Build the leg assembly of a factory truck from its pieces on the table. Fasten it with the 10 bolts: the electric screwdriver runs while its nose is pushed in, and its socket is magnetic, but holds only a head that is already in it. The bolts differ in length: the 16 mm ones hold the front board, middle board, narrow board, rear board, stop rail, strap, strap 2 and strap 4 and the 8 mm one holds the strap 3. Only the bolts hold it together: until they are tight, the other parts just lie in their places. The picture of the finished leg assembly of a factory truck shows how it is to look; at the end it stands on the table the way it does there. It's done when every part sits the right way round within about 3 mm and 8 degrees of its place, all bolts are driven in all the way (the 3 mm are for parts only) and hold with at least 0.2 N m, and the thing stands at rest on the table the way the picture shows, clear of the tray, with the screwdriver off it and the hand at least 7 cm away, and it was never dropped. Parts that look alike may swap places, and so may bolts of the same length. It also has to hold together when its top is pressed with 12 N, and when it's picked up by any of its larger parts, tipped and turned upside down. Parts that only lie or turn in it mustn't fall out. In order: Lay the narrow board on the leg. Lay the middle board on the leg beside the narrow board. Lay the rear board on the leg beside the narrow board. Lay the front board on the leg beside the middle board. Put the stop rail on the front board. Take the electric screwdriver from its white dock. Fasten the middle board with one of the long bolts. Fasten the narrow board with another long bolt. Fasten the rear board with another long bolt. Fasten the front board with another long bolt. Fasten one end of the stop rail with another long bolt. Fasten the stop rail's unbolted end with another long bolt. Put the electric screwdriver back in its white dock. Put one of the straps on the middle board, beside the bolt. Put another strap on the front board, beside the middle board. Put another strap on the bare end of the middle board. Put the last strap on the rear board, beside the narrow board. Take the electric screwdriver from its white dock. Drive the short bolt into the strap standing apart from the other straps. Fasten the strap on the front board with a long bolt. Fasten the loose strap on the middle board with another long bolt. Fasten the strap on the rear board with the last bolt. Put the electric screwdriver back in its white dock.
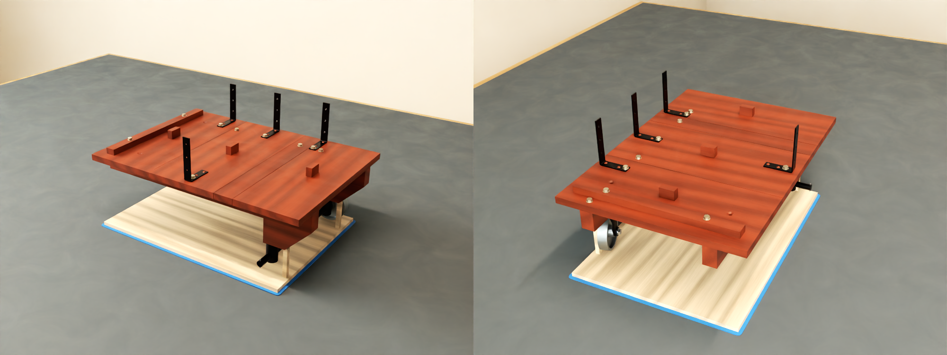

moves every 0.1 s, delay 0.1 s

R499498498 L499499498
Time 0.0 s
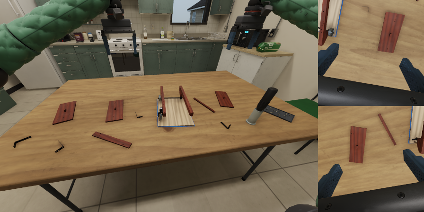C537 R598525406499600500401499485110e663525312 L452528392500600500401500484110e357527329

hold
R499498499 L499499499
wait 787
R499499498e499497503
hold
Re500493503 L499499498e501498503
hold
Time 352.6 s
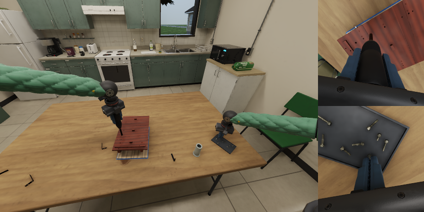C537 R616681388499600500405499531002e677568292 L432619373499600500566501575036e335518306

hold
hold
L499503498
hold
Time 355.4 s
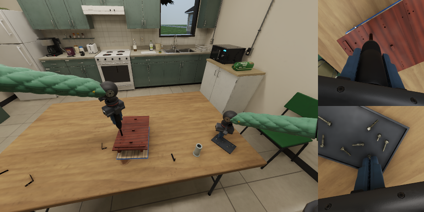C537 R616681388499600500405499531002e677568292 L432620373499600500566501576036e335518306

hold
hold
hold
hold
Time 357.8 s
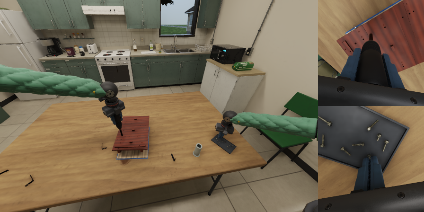C537 R616681388499600500405499531002e677568292 L432620373499600500566501576036e335519306

hold
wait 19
R500493499 L499499498
R499486499 L499492498e504496502
R497477499499501502500 L500483499
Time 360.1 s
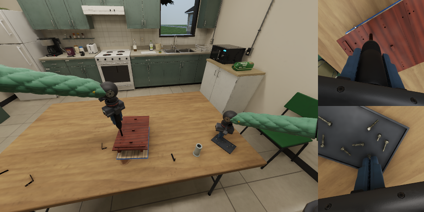C537 R616679388499600500405499531002e677568291 L432619373499600499566501576036e335517305

R493472498497503505500 L502475499
R481467498494506510500 L511465500
R468467497491508513500 L522462502
R456470497489510515500e491500520 L532463505e526481519
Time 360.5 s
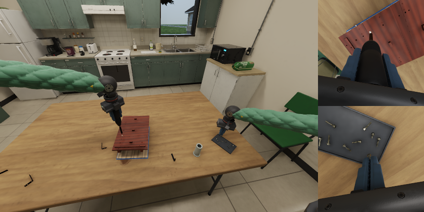C537 R611667387489599494407492537002e678566290 L435609373499600500566501576036e338511305

R450476498488510516500 L539468507
R446479498488510516500 L543472508
R444482497487509515500 L544475508
R441483496487509515500 L547478507e540488529
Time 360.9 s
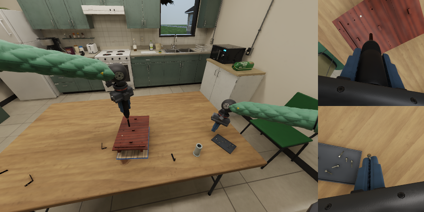C537 R590658387466592481417480552002e674567298 L452596376499600500566501575036e350504314

R443485496486509514500 L547480507
R443485496486509514500 L549482507
R443486496485508514500e481513530 L549483508
R443487497485508514500 L550486508e547496527
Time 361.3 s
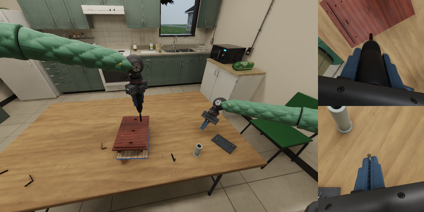C537 R567653385446579470429476566002e668571307 L472589379499600500566501575036e366499323

R444488498485507514500 L549488508
R443487497484507514500 L550493509
R443489497483507513500 L549502508
R443488499483506513500 L539513506
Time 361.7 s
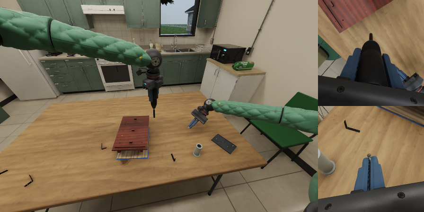C537 R543648385429558460440480578002e660577317 L493586383499600500565501576036e385498332

R444489500483505513500e471525528 L526522503
R443488499483505513500 L513522501
R445488499483504512500 L503516499
R448489497484503511500 L499507498
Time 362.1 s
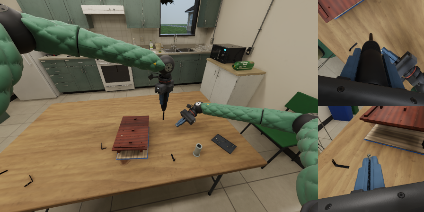C537 R520644385417533454449490585002e649587326 L503595385499600500566501576036e392502337

R455489498486503510500e471525520
R468492498489502507500
R480494499493501505500
R490497499
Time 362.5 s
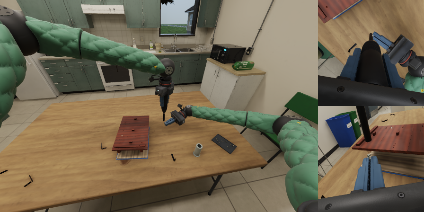C537 R504640385413514452452501588002e642594332 L504597385499600500566501575036e393502337

R496498499499500501500
hold
hold
hold
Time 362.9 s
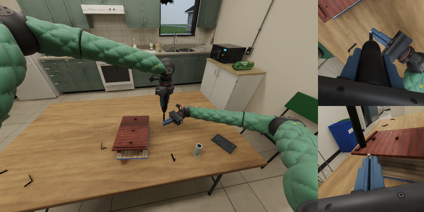C537 R502640385413511452452501588002e641595332 L504597385499600500566501575036e392502337

hold
hold
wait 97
L497501499
L496506500e503508505
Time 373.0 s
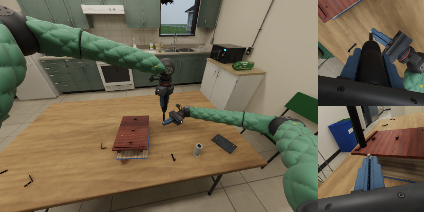C537 R502640385413512452452501588002e641595332 L504597385499600500566501575036e392503337

L496508500
L498507499
L499504499
L499500500
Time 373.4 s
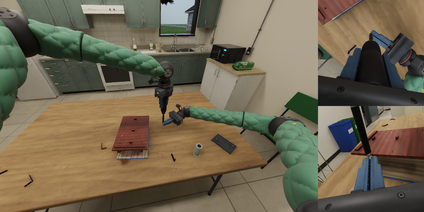C537 R502640385413512452452501588002e641595332 L503601385499600500566501575036e392504338

L499498499
L498498497
L499498497
L500498497
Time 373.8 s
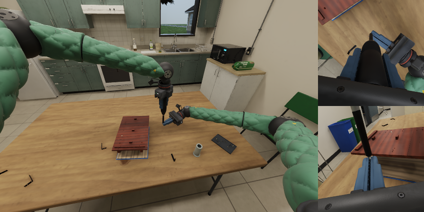C537 R502640385413512452452501588002e641595332 L503601385499600500566500575036e392504338

L501499499
L500499500500501500500
L499499500500519499500
L499498499500541499500
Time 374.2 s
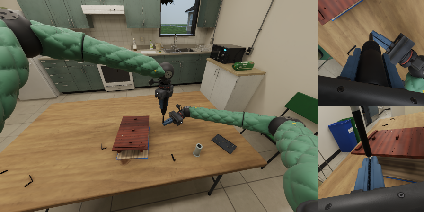C537 R502641385413512452452501588002e641595332 L503601385499600500568501574036e392505338

L499498498500554499500
L499499499500557499500e497524507
L499499499500558499500
L500498498500557499500
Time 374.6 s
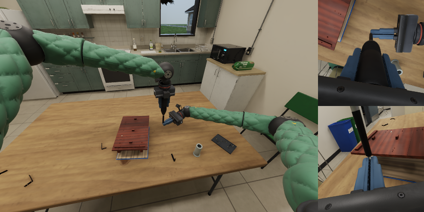C537 R502640385413512452452501588002e642595332 L503601385499600500600501506036e389513340

L500498498501558500500e499522507
L500498498500558500500
L500498498500559499500e499520506
L500498499500557499500
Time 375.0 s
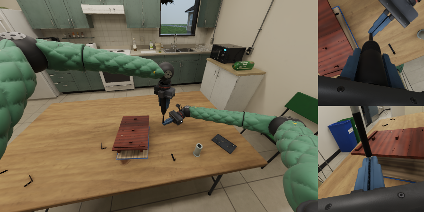C537 R502640385413512452452501588001e641595332 L503601385499600501572501430036e387519341

L499498499500531499500
L499498499500497499500
L500498499500485499500
hold
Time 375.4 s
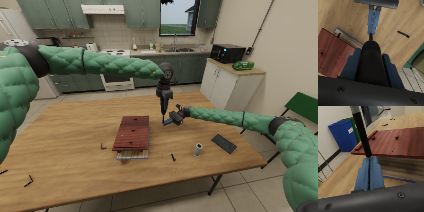C537 R502640385413512452452501588001e641595332 L503602385500600501549501413036e387521342

hold
hold
hold
hold
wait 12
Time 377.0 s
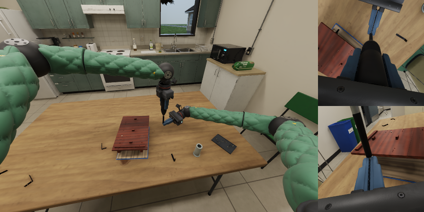C537 R502640385413512452452501588001e641595332 L503602385499600501552501414036e387521342

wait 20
R499499499500500500515
hold
hold
R499498498
R500498499
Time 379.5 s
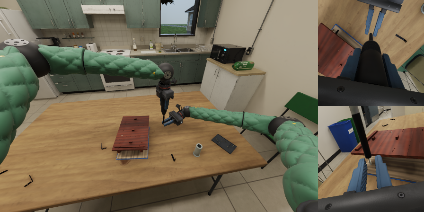C537 R502641385413511452452501588016e641595332 L503602385500600501552500414036e386521342

R506499502
R512501505501500499500 L499496498
R520504508503500497500 L499490498500499500500
R527505511505500493505 L497483499500496500500
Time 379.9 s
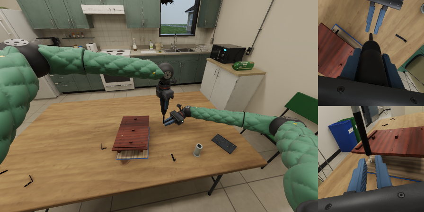C537 R506641386413513452452501588016e643594331 L503602385500600501552500414036e386521341

R538506511509500489500e511481497 L492476500500489500500
R547507509512499485504 L484472501500481500500
R553507505514499483500 L471474503501475500500e485486489
R555507502514498482500 L460479505501471500500
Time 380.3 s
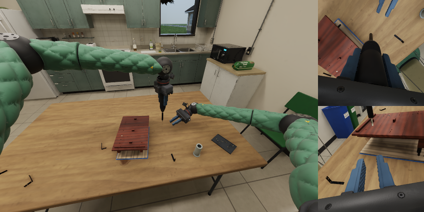C537 R523645391417533455451497587021e651584326 L499593385500600501567500426036e381514337

R556506499514498482500 L452486507500469500500
R555504497514497482500e519476483 L450492507500469500500
R557505496514497482500 L449498508500468500500
R556504495513497482503 L451500506500469500500
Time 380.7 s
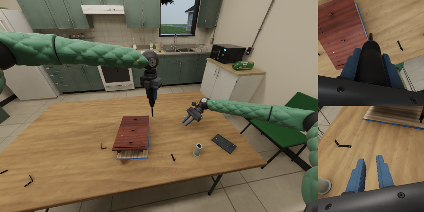C537 R546648391430561462447493585020e662573316 L480589389500600501593501462036e367511329

R558506494513497482500 L451502506500469501500e477502484
R556503494513497482504e516484480 L452503506500470501500
R557505493513496482500 L451506507500469500500e479504486
R557505493512496482500 L451508507500469500500
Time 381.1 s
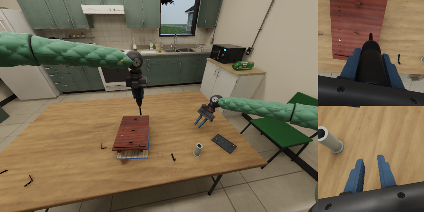C537 R571649389450583473442491581024e671564304 L459590393499600501600501507036e355510321

R556508493512496481500 L452511506500469500500
R556511493512496481500 L454517505500469500500
R555515493512496481500 L458521505500469500500e487510492
R549522493511496481505 L464525504500471501500
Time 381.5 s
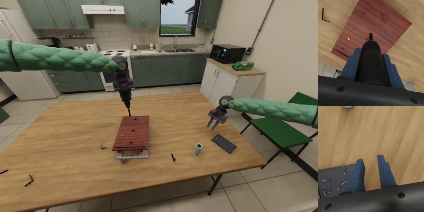C537 R595654386475596487436494576024e677562292 L440598396500600500587500550036e346514314

R537530495510497483500 L476527503500476501500
R524533498508497485500 L486527502500481500500
R511527499505498491500 L494522500500490500500
R502517499503499496505 L498515499
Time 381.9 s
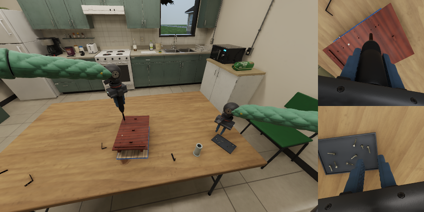C537 R609667385498600498431500573024e678564290 L431609398499600500566501575036e343518314

R500508498501500499505
R499501498500500499505 L500499497501500500500
R499497499500500500497
hold
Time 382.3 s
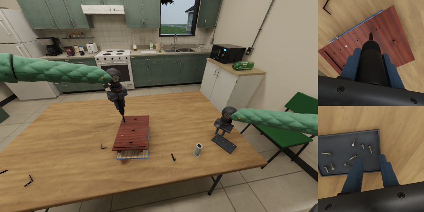C537 R609670385500600500431500572029e678564290 L432613398499600500566501576036e343518314

hold
hold
hold
L499497499
